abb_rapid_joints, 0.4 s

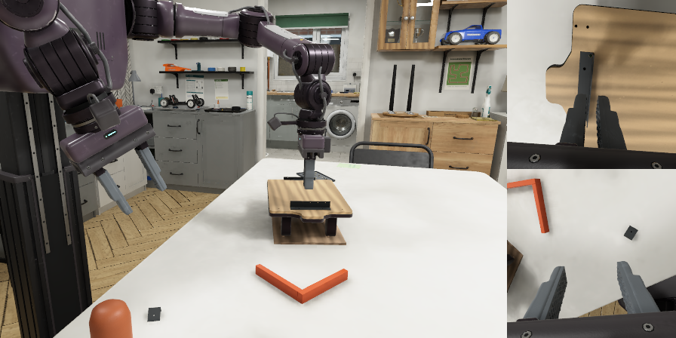R joints 90 60 -103 120 -54 -2 -13, 442 -134 222, 17 38 -91, -30 -86 -42, 50. L joints 88 46 -108 80 -71 2 155, 532 294 147, 0 0 -100, -51 86 0, 10. Torso joints 801. Base. Camera 859 -492 395, -51 83 -25, 85 52 1
T_ROB_R: MoveAbsJ [90.2,60.3,-102.7,119.8,-54.3,-2.5,-13.4], vmax, fine, tool0;
T_ROB_R: g_MoveTo 50.5;
T_ROB_L: MoveAbsJ [87.9,45.7,-107.8,80.0,-70.6,1.6,155.4], vmax, fine, tool0;
T_ROB_L: g_MoveTo 10.0;
Set_torso [800.9];
Set_base [0.0,0.0,0.0];

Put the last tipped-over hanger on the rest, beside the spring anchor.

T_ROB_R: MoveAbsJ [88.0,45.8,-108.4,111.5,-57.7,-7.7,5.3], vmax, fine, tool0;
T_ROB_L: MoveAbsJ [88.7,45.6,-109.1,80.3,-70.0,2.2,155.8], vmax, fine, tool0;
Set_base [-0.1,0.0,0.0];
